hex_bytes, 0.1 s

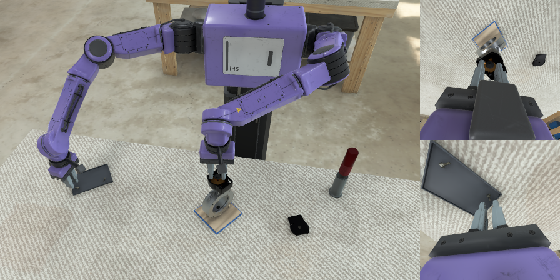R -530 968 742, -5 100 2, -30 1 -96, 16. L 2 789 628, -1 100 2, 100 1 -7, 26. Camera 1008, -2 72 70, 100 3 0

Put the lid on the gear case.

800800800800800800D5380180379A800800800B9B
